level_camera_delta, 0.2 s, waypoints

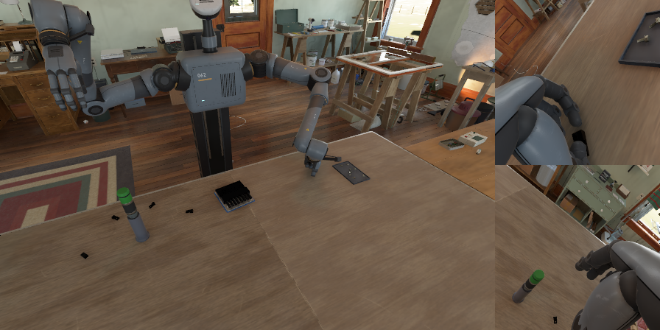R -482 254 673, 0 100 0, 38 0 -92, 96, tips 17 -13 122, 29 106 123, 6 107 125, -18 107 121. L 296 719 892, 0 100 0, -14 0 -99, 8, tips 17 -29 108, 25 -64 108, 6 -44 75, -13 -41 67. Base. Camera 722, -1 60 80, 100 2 0

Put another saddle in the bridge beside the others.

R500500499499499500500t500500500i500500500m500500500r500500500 L500501500500501500494t500496500i499504500m500500500r500500500 B500500500
